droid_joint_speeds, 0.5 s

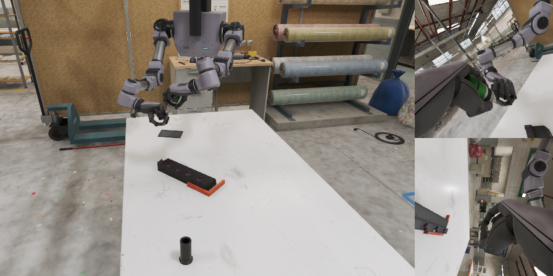R joints 42 -5 60 67 -89 -138, 644 0 271, 55 64 -53, -67 72 18, 0, tips 16 40 108, 21 51 110, 5 44 66, -12 42 59, -28 39 53. L joints 64 -2 44 64 -102 -73, 648 50 383, -7 -43 -90, 5 90 -44, 29, tips 14 -24 124, 22 -68 125, 5 -68 125, -12 -43 56, -28 -40 51. Torso joints 563. Base. Camera 1798 491 831, -87 -21 -45, -24 97 2

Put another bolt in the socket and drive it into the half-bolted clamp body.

[0.00, 0.00, 0.00, 0.00, 0.00, 0.00, 1.00, 0.000, 0.000, -0.002, 0.000, 0.000, 0.000, 0.000, 0.000, 0.000, 0.000, 0.000, 0.000, 0.000, 0.000, 0.000, -0.09, 0.00, 0.19, -0.02, 0.04, 0.21, 0.86, -0.001, 0.004, 0.002, 0.000, -0.002, 0.000, 0.000, -0.002, 0.002, 0.000, 0.000, 0.000, 0.000, 0.000, 0.000, 0.000, 0.000, 0.000, 0.000]
